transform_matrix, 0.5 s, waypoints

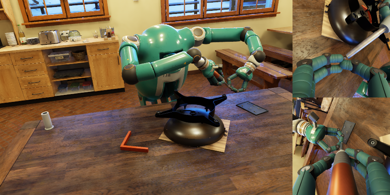R 443 114 221, -2 76 -65, 41 -59 -69, 18, tips 0 -19 146, 12 16 146, -12 17 146. L 438 203 135, 0 -72 -69, -65 -53 55, 0, tips 0 6 128, 12 -5 129, -12 -4 130. Base. Camera 1248 -638 614, -85 34 -41, 41 91 -8
right matrix: 0.912 0.410 -0.019 0.443 0.282 -0.591 0.756 0.114 0.298 -0.695 -0.655 0.221; gripper: 0.018; thumb: 0.000 -0.019 0.146; index: 0.012 0.016 0.146; middle: -0.012 0.017 0.146
left matrix: 0.764 -0.645 -0.005 0.438 -0.448 -0.525 -0.723 0.203 0.464 0.555 -0.690 0.135; gripper: 0.000; thumb: 0.000 0.006 0.128; index: 0.012 -0.005 0.129; middle: -0.012 -0.004 0.130
base: 0.000 0.000 0.000

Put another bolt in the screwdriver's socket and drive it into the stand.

right matrix: 0.902 0.431 -0.016 0.444 0.294 -0.587 0.754 0.116 0.315 -0.685 -0.656 0.219; gripper: 0.003; thumb: 0.000 0.001 0.137; index: 0.012 0.002 0.141; middle: -0.012 0.000 0.139
left matrix: 0.764 -0.645 -0.004 0.438 -0.448 -0.525 -0.723 0.203 0.464 0.555 -0.690 0.135; thumb: 0.000 0.005 0.127; index: 0.012 -0.004 0.129; middle: -0.012 -0.004 0.129
